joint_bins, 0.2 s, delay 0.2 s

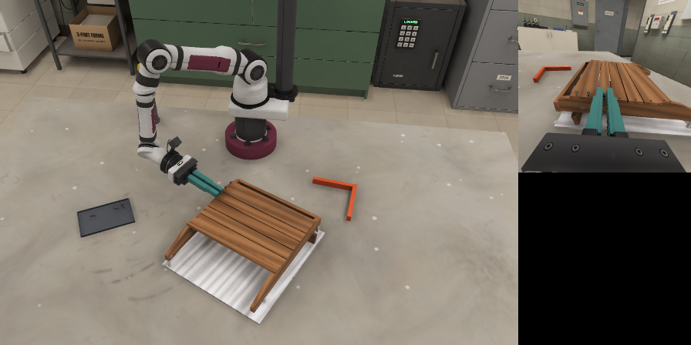R joints 50 62 112 34 101 -25, 323 -47 93, 43 89 -16, 90 -44 0, 6. Camera 1177 185 997, -72 -10 -69, -13 99 0

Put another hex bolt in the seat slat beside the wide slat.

128 128 128 128 128 128 67
